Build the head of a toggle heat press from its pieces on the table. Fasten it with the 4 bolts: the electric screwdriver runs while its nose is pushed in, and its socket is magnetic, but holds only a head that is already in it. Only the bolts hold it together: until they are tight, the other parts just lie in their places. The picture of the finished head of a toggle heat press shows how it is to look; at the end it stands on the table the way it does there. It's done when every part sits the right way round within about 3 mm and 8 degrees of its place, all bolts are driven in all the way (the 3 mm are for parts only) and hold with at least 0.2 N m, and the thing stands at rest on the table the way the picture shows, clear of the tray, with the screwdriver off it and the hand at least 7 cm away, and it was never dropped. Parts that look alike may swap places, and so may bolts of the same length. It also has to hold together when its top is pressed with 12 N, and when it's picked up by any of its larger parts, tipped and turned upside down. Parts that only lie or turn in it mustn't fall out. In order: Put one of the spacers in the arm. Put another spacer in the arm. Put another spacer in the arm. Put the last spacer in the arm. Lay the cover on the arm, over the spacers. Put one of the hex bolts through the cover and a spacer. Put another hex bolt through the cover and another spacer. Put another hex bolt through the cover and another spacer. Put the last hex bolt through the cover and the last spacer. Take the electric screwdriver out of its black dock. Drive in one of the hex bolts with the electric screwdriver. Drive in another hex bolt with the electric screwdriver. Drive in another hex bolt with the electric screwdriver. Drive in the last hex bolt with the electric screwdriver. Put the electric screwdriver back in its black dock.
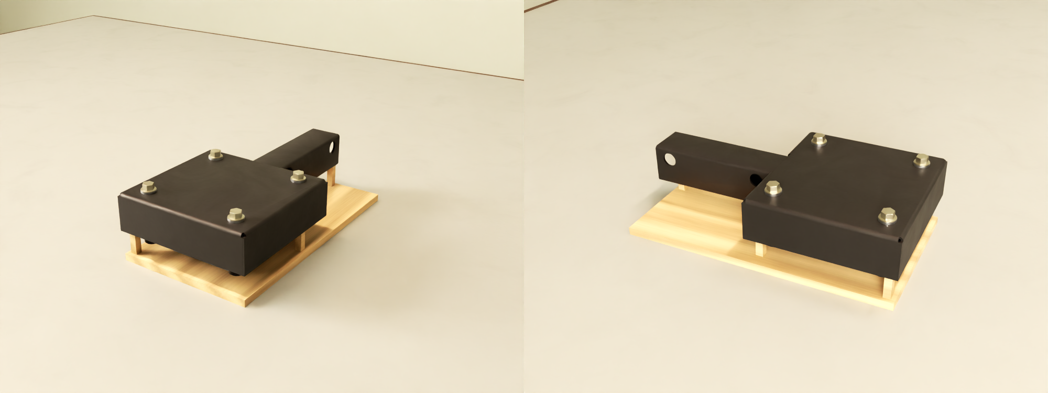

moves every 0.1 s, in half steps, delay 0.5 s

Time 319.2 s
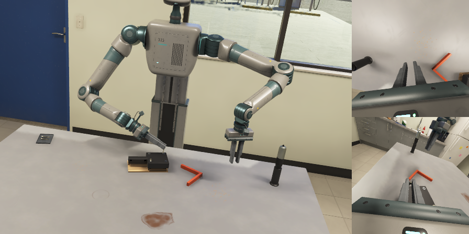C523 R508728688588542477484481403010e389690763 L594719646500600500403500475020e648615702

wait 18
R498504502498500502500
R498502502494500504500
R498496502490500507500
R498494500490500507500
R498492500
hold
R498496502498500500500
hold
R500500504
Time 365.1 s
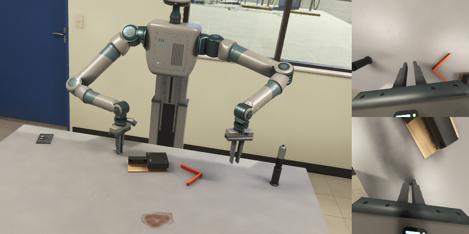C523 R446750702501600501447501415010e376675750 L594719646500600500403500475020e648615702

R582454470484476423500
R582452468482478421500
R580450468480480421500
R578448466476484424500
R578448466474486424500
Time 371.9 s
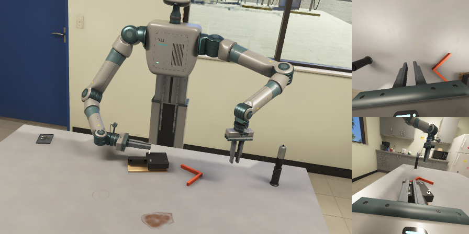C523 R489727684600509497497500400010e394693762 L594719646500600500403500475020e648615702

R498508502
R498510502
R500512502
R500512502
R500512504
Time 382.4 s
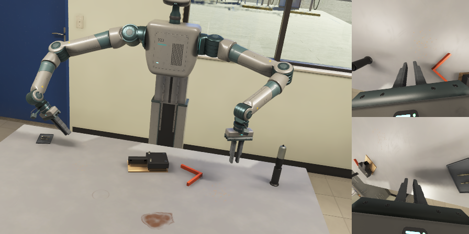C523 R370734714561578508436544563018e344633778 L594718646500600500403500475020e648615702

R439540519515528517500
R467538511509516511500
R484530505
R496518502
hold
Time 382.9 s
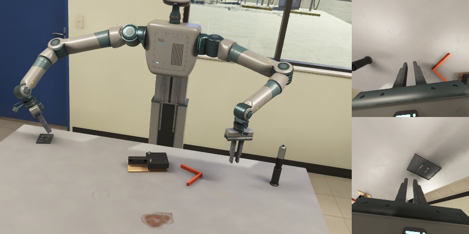C523 R342736721546588510463509592018e343630778 L594718646500600500403500475020e648615702

hold
hold
hold
hold
hold
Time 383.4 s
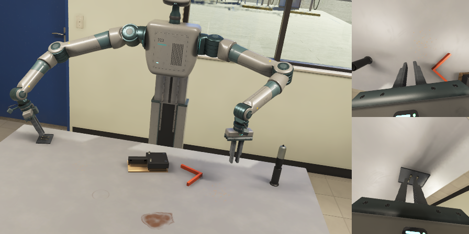C523 R333744723540591511475500597018e344634775 L594718646500600500403500475020e648615702

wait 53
R502500500500504500500
R502502500500512500500
R502508500500522500500
R504512500498528500500
R504518500498526500500
R504520500498518500500
R502520500
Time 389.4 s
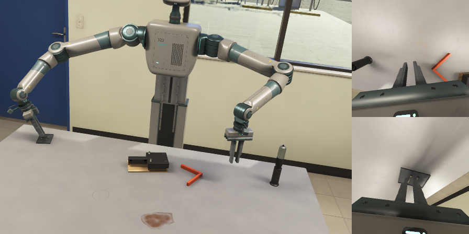C523 R333744723540591511475500597018e344635775 L594718646500600500403500475020e648615702

R502516500
R502510500
hold
hold
R500498504500500500481
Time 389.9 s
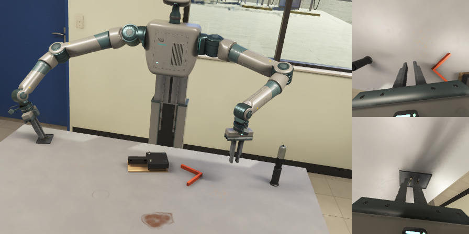C523 R334748722541591503492500600018e345635777 L594718646500600500403500475020e648615702

hold
hold
hold
hold
hold
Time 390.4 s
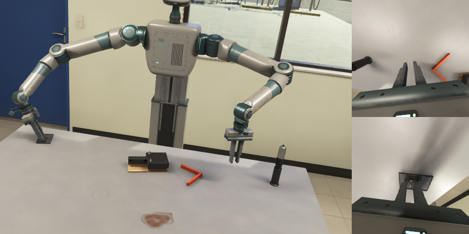C523 R334750722541591503493500600018e345637776 L594718646500600500403500475020e648615702

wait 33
R502496500
R502492500
R504482500
R508466501498498500500
R522454496496492498500
R543450491492484495500
R569454483485472491500
R592462475479462490500
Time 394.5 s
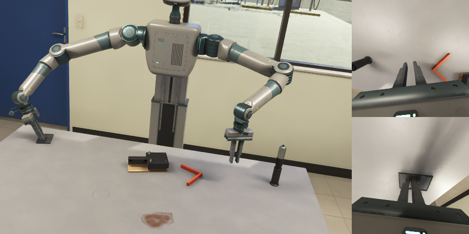C523 R334750722541591503493500600010e345637776 L594718646500600500403500475020e648615702

R610472468475456488500
R622478465473452486500
R626482464471450484500
R626484464469450484500
R624486465467452484500
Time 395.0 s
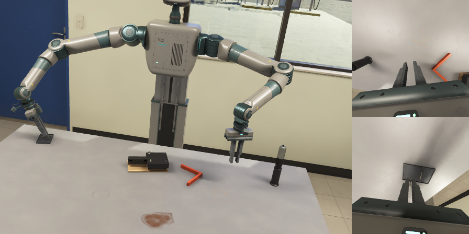C523 R338743721542591502487503599010e343630780 L594718646500600500403500475020e648615702

R624484463465452487500e507518483
R624482463465452487500
R626482464463452487500
R628484466463454487500
R628484464463456487500
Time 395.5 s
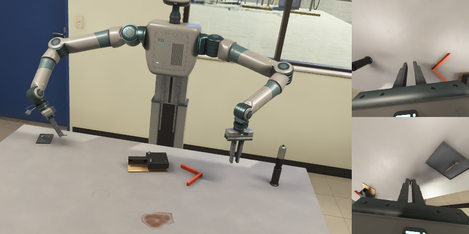C523 R365737713551586501452527584010e343630781 L594718646500600500403500475020e648615702

R626482464461456487500
R626482462461456487500
R626482462459456489500
R626484462459458489500
R624484465457458489500
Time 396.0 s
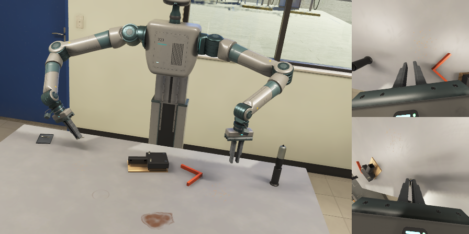C523 R393734704559581499431551551010e344635778 L594719646500600500403500475020e648615702

R624484465457460489500
R624484465455460489500
R624484463455460489500
R624484463455462489500e544554447
R624482465455462491500
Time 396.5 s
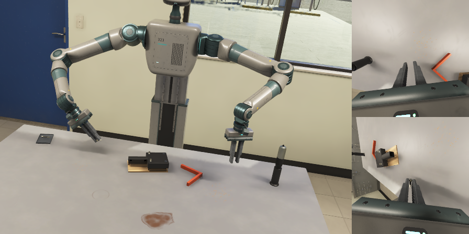C523 R420731696567574497426567508010e349645771 L594718646500600500403500475020e648615702

R624482465453464492500
R624482465451464492500
R624484465451466490500
R624484465451466492500
R622484465451468492500
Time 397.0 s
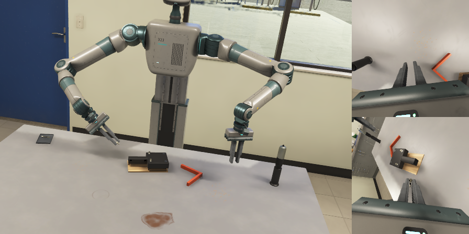C523 R447728687574567495436567463010e357657762 L594719646500600500403500475020e648615702

R622482465449468492500
R620484465449470492500
R620484465449470492500
R610496468453474494500
R594510475460478495500
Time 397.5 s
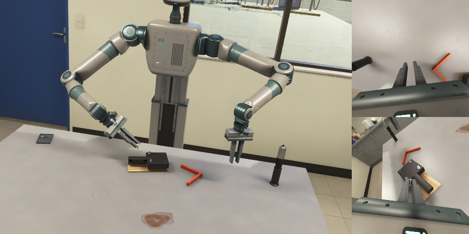C523 R475725679580560493456551426010e370668750 L594719646500600500403500475020e648615702

R569524483470486496500
R541532491480492498500
R518530497490496499500
R506522500
R500512500
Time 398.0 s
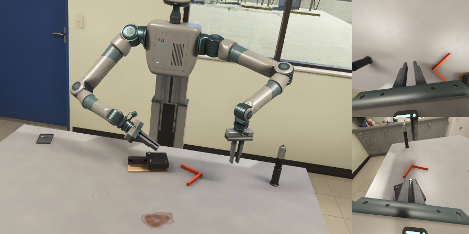C523 R501722671585552492479520404010e386678739 L594719646500600500403500475020e648615702

hold
hold
hold
hold
hold
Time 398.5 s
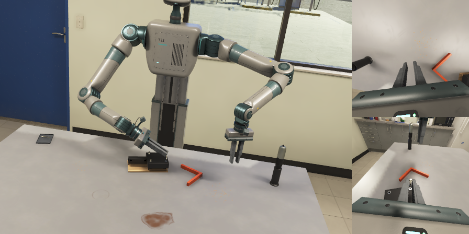C523 R511728668587549491486506401010e396683737 L594719646500600500403500475020e648615702

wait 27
R498500502
R494502500
R494504500
R494504500
hold
R498502502
R500502502
R500502502
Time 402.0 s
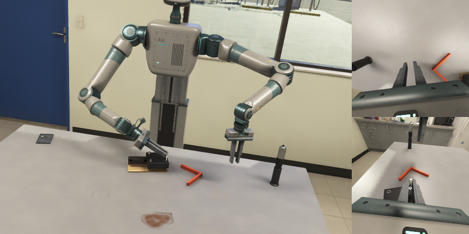C523 R511729668587549491486506401010e396684737 L594719646500600500403500475020e648615702

hold
R498500504
hold
R498500502
R498500502
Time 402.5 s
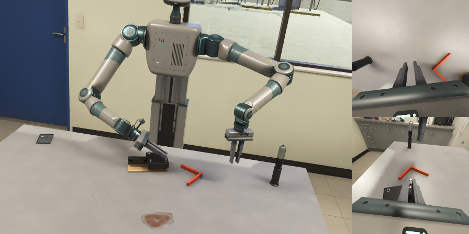C523 R510730668587549491486506401010e396684738 L594719646500600500403500475020e648615702

R498502502
hold
R498502502
hold
hold
R500502502
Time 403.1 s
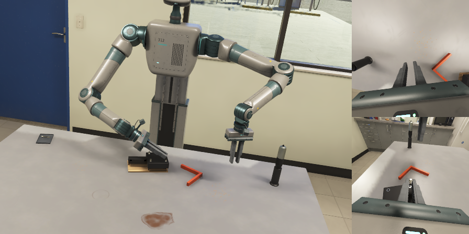C523 R511731668587549491486506401010e396684738 L594719646500600500403500475020e648615702

R498504502
R498506502
R498508502
R500510502
R500512504
hold
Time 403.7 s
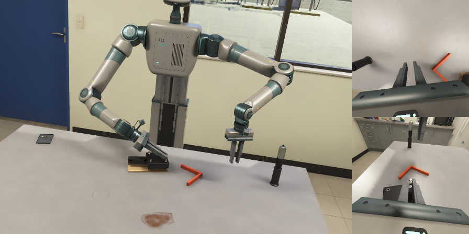C523 R511731668587549491486506401010e397684738 L594719646500600500403500475020e648615702

R498504502
hold
R498500502
hold
hold
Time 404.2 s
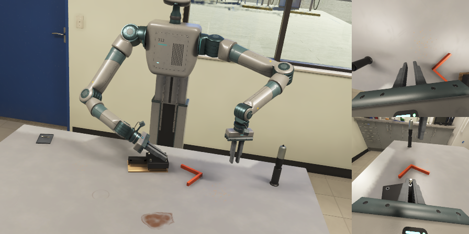C523 R511734668587549491486506401010e398685738 L594719646500600500403500475020e648615702

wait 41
R498498502500500500514
R498498502500500500508
hold
R498494502
R500488502
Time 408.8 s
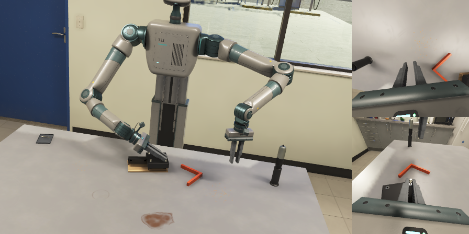C523 R511735668587549491486506401010e398685739 L594719646500600500403500475020e648615702

R496474502
R488460505504502500500
R469452510512506503500
R445456520520512504503
R418470528531518508500
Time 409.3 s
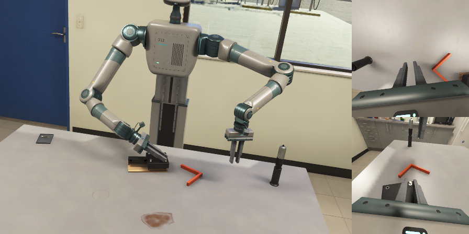C523 R511734668587549491486506401018e398685739 L594719646500600500403500475020e648615702

R395488538541524509500
R381502543547528510500
R375510546549530512500
R373510546549532512500
R371510548547534514500
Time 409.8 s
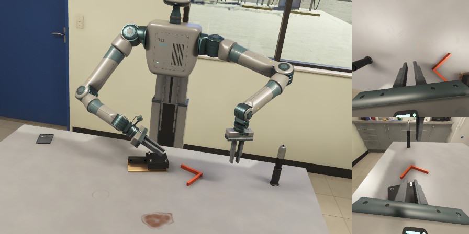C523 R505726670585552491481513403021e392681739 L594719646500600500403500475020e648615702

R371510548547536514500
R371512548545536515500
R371510546545538515500
R371508544543538515500
R371508544543540515500
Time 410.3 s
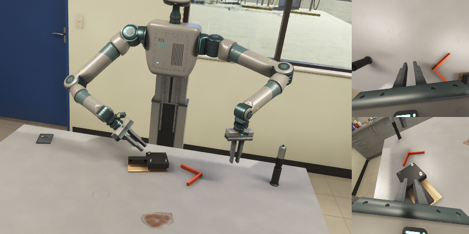C523 R478727679578562492458543420021e374671748 L594719646500600500403500475020e648615702

R371508546541540515500e451434544
R371510548539542515500
R369508548537542515500
R369508546537544515500
R371508544537546517500
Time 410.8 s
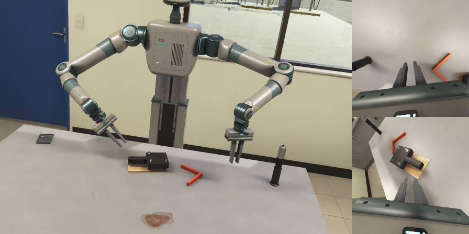C523 R450730689568573494433559454021e359659760 L594719646500600500403500475020e648615702

R371508544535546517500
R371508546533546518500
R369508546531548518500
R373508546529548518500
R371508544529550518500
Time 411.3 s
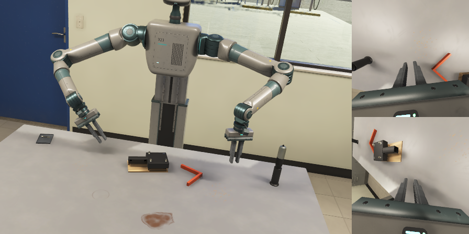C523 R421732698558581497418558497021e349644771 L594718646500600500403500475020e648615702

R371508544527550518500
R369508544527550518500
R371508546525552518500
R371506546524552520500
R369506546522552520500
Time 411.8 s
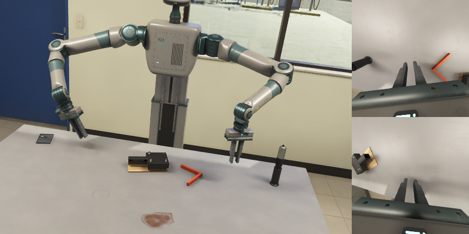C523 R393734708546589499419543540021e343632780 L594718646500600500403500475020e648615702

R371508546520552521500
R371508546520554521500
R377514545517552519500
R387520543513548519500
R410532535511538515500
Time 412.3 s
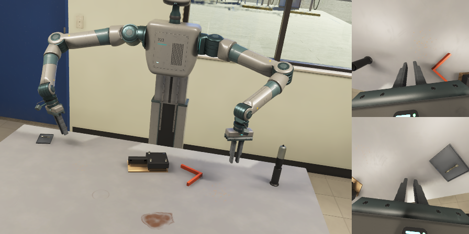C523 R364736717534594501438521575021e341623786 L594718646500600500403500475020e648615702

R438538525507528512500
R465538513505516508500
R483530507
R496520502
hold
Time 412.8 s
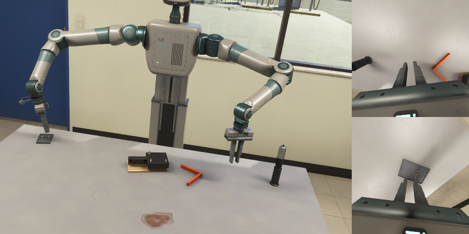C523 R337740727521598504470503595021e340619788 L594718646500600500403500475020e648615702

hold
hold
hold
hold
hold
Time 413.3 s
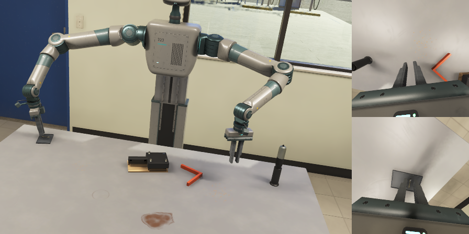C523 R330747729518598504479499598021e341624787 L594718646500600500403500475020e648615702

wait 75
R500500502
R500502502
R502508502498502500500
R504516502
R504518502498502500500
R504516500498502500500
R502510500
hold
hold
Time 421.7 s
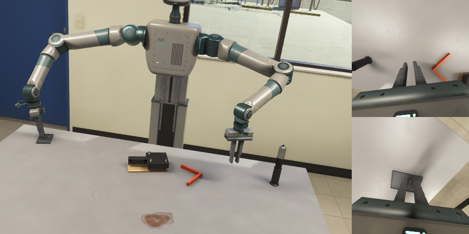C523 R330748729517598504480499598021e341625786 L594718646500600500403500475020e648615702

R502498502500500500478
hold
hold
hold
hold
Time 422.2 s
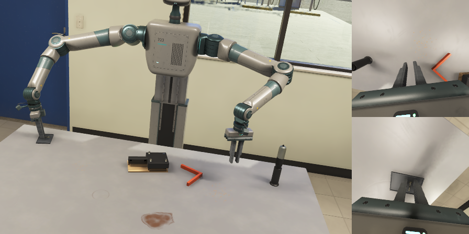C523 R331751729518598503481501598021e342627786 L594718646500600500403500475020e648615702

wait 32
R500496502
R500490502
R504478500
R508462499498498500500
R526452496496490496500
R549448490493480490500
R579454484489470485500
